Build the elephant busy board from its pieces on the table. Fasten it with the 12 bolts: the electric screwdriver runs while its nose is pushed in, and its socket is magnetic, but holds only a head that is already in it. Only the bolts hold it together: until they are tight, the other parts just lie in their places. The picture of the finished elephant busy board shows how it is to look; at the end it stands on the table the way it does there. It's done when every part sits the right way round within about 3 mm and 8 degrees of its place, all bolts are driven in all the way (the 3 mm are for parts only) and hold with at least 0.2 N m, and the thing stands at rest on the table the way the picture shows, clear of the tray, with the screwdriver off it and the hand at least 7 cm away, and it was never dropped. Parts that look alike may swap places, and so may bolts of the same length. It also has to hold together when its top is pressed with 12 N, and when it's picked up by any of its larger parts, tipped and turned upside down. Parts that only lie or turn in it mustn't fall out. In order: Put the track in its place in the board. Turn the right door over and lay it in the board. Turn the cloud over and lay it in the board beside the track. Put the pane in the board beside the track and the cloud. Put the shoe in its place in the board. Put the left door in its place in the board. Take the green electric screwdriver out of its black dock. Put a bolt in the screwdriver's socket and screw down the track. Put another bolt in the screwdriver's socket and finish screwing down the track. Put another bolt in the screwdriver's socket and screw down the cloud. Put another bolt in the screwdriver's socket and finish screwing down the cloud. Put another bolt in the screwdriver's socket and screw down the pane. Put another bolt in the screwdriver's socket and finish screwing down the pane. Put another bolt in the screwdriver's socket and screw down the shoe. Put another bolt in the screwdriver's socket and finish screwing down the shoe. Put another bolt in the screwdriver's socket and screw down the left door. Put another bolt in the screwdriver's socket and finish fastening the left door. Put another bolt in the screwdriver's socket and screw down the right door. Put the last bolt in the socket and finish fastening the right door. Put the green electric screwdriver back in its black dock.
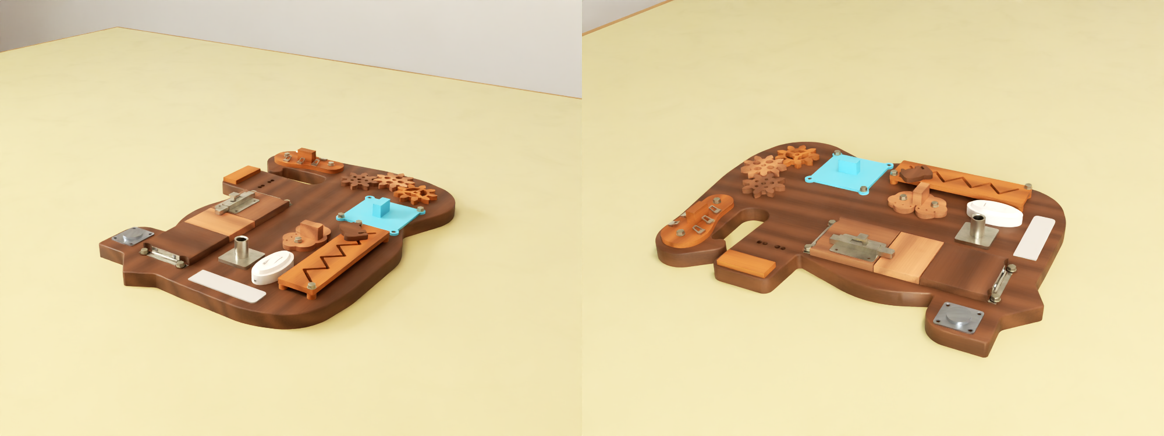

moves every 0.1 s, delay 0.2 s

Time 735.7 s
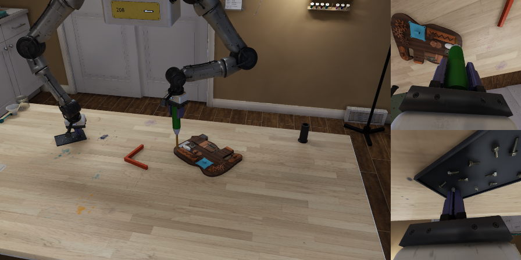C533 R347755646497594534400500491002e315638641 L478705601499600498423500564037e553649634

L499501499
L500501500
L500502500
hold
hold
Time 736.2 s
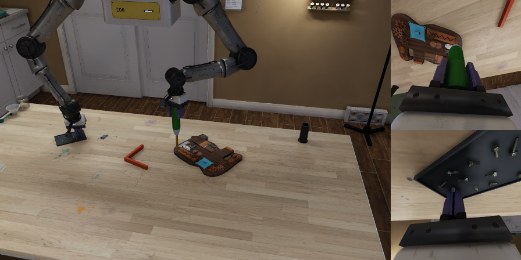C533 R347755646497594534400500491002e315637641 L477705601499600499423500564037e552649634

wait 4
L500499500
L500497500
L501496500
hold
L500497499
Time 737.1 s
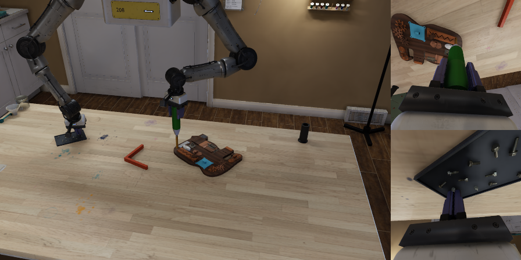C533 R347755646497594534400500491002e315638641 L477705601499600499423500564037e553649634

hold
L500498500
hold
hold
hold
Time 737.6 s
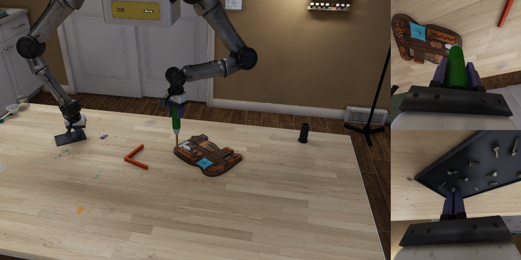C533 R347755646497594534400500491002e315638641 L478704601499600499423500564037e553649634

hold
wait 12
L501499500
L501500500
hold
L500501500
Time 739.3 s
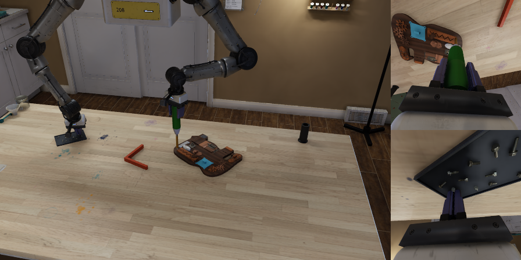C533 R347755646497594534400500491002e315638641 L478705601499600498423500564037e553649634

L500501500
L500501500
hold
L500500499
hold
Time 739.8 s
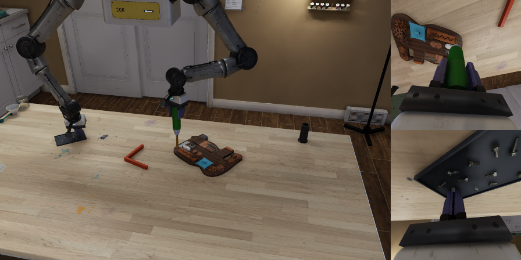C533 R347755646497594534400500491002e315638641 L478706601499600499423500564037e553649634

hold
hold
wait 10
L501500502
hold
L500501502
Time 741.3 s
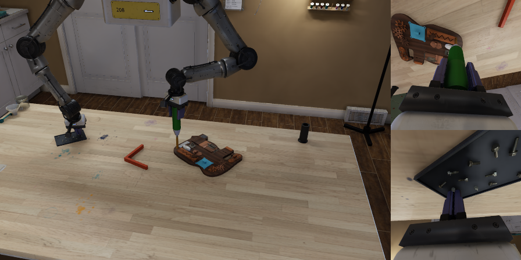C533 R347755646497594534400500491002e315638641 L478706601499600498423500564037e553649634

L500501500
L500501500
hold
L500500499
hold
hold
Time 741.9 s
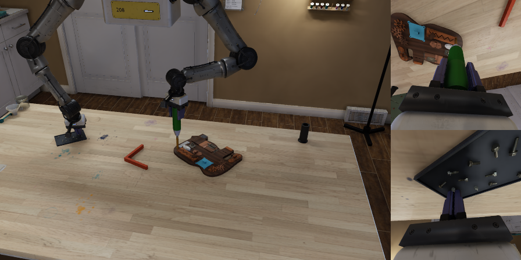C533 R347755646497594534400500491002e315637641 L478707601499600499423500564037e553649634

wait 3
L499500499
L498500498
L500500500
L502500502
L502500501
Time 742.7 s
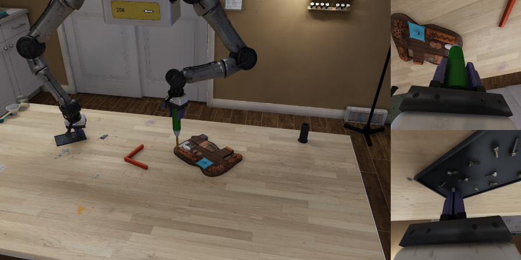C533 R347755646497594534400500491002e315638641 L477707601500600499423500564037e552649634

L499500498
L499500499
L501500502
L500500502
L498500500
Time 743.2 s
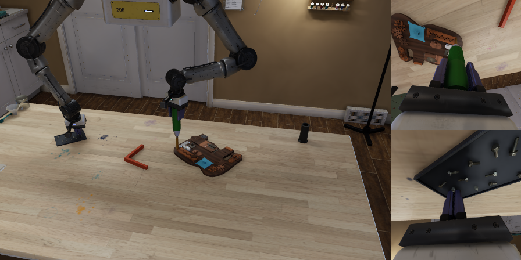C533 R347755646497594534400500491002e315638641 L478707601499600498423500564037e553649634

L499499499
L502499501
hold
L500499500
hold
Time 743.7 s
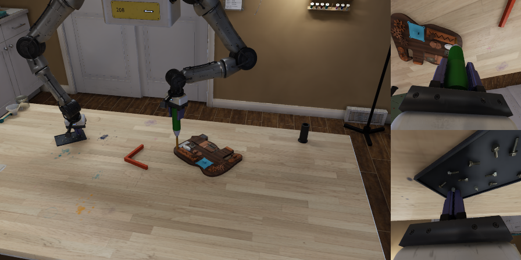C533 R347755646497594534400500491002e315638641 L478707602499600498423500564037e553649635

hold
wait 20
R500500500 L500499500
R500496500 L500501500
R500491500500501500500 L500502500
R501484499500502501500 L500503500
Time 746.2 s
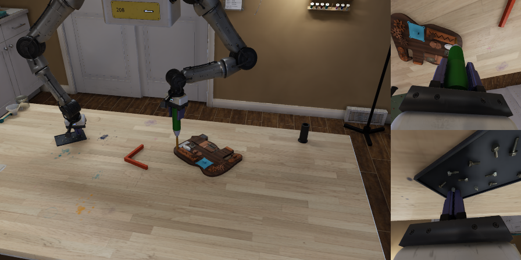C533 R347754646497594534400500491002e315637641 L478707601499600498423500564037e552649634

R504479498500505501500 L500503500
R508478496501511501500 L500503500
R513480494502517502500
R520484490502524503500
R526487488502530504500
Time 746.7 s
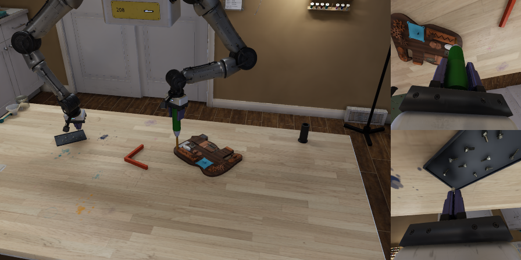C533 R350744645500593535400498506002e310632643 L478708601499600499423500564037e552649634

R529489487503533505500
R530490486505534505500
R530491485506534505500
R530491486506533506500
R529490487507533506500 L500503500
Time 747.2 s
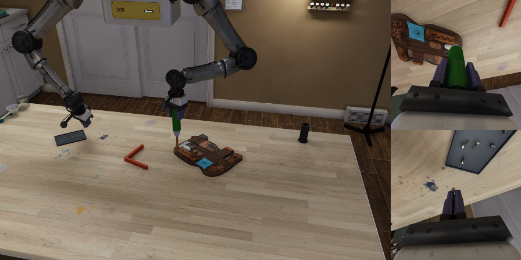C533 R365738638513592538421487560002e311634644 L478708601499600499423500564037e552649634

R528490488508533505500e506507498
R526491489509533506500
R527493488510532506500
R528496488511532506500
R527498488511532506500
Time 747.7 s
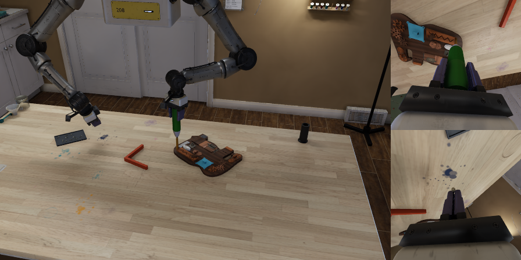C533 R380734631527588539471469590002e315638644 L478708601499600499423500564037e552650634

R526499488512532506500
R527500488513532506500
R528501486514531506500 L500503500
R528501486515530506500
R527501487516530506500
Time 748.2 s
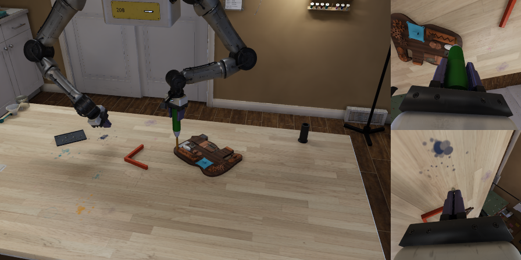C533 R395733624540583539528448581002e323646644 L478708601499600499423500564037e552650634

R527501487516530506500
R528501487517529506500
R528500487518528506500 L501502500
R528499486519528506500
R528500487520528506500e521511494
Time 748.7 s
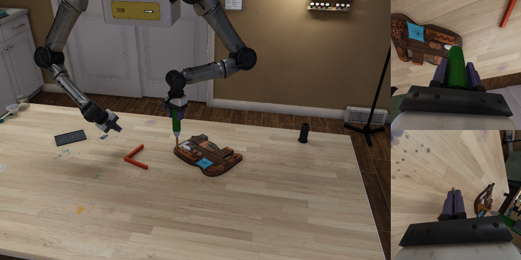C533 R409734617552576539567435536002e334653643 L478708601499600499423500564037e552650634

R528502486521527506500
R527504485521526506500
R527507486522526506500 L501503500
R528508487523525506500
R528509487523524506500
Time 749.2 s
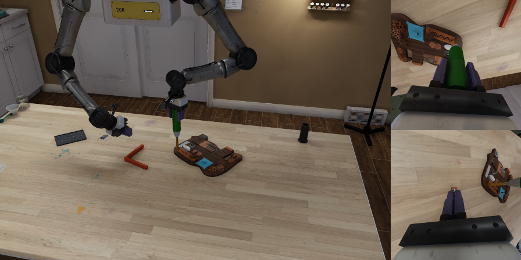C533 R424736610563567538577442474002e346659640 L478708601499600499423500564037e552649634

R528510486524524506500
R527512486525524506500
R527513486525523505500
R527511486525522505500
R527509487525520505500
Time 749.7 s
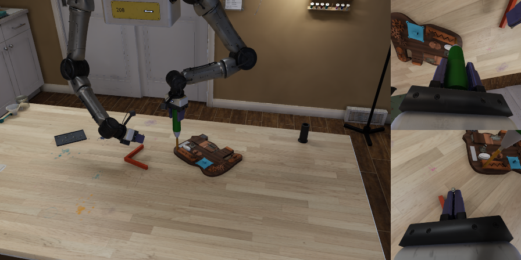C533 R439741603573557537559474424002e365664635 L478709601499600499423500563037e552649635

R523508488523517505500
R519508490519514504500
R513506494514510503500
R508504497509507502500
hold
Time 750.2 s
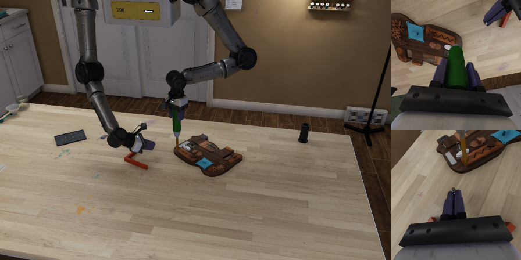C533 R450745598580549535535511407002e381664628 L478709601499600499423500564037e552649635

hold
hold
R500500500500500500500
hold
hold
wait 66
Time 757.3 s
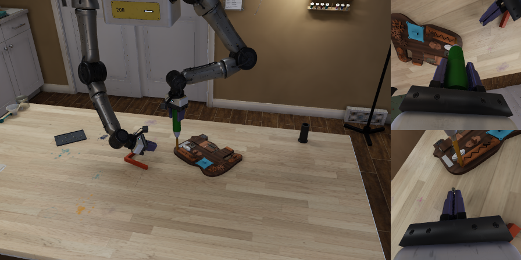C533 R451746598580549535532514406002e383664628 L478709601499600499423500564037e552649635

hold
hold
hold
hold
hold
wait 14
